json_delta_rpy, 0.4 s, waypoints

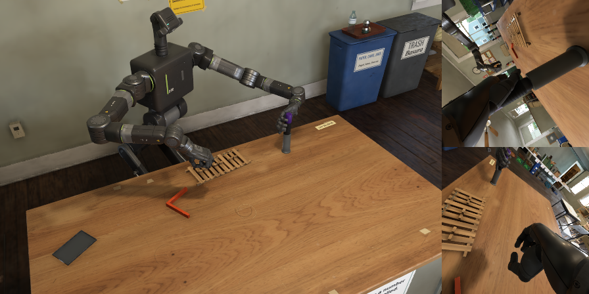R 481 -308 935, 0 0 -100, 71 71 0, 3, tips 18 34 106, 18 60 108, 6 43 75, -10 40 66, -21 39 59. L 655 172 923, 74 -62 -27, 65 75 7, 0, tips 64 -95 80, 23 -81 105, 5 -84 111, -13 -78 105, -32 -69 91. Base. Camera 1346 -1277 2001, -50 63 -59, 81 59 -5

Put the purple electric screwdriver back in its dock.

{"right": {"position": {"x": 0.6, "y": 0.2, "z": -0.3}, "rotation": {"roll": 0.2, "pitch": 0.1, "yaw": 0.1}, "thumb": {"thumb_x": 0.2, "thumb_y": 0.1, "thumb_z": -0.8}, "index": {"index_x": -0.1, "index_y": 0.3, "index_z": 0.1}, "middle": {"middle_x": -0.1, "middle_y": 0.0, "middle_z": 0.1}, "ring": {"ring_x": 0.0, "ring_y": 0.1, "ring_z": -0.8}, "little": {"little_x": 0.1, "little_y": 0.1, "little_z": 0.0}}, "left": {"position": {"x": 0.4, "y": -0.7, "z": -4.7}, "rotation": {"roll": 0.6, "pitch": 0.1, "yaw": -0.1}, "thumb": {"thumb_x": 0.4, "thumb_y": 0.5, "thumb_z": 0.4}, "index": {"index_x": 0.0, "index_y": 0.1, "index_z": 0.1}, "middle": {"middle_x": 0.0, "middle_y": -0.2, "middle_z": 0.0}, "ring": {"ring_x": 0.1, "ring_y": 0.0, "ring_z": -0.1}, "little": {"little_x": 0.1, "little_y": 0.7, "little_z": -0.1}}, "base": {"forward": 0.2, "left": 0.3, "turn_left": 0.0}}
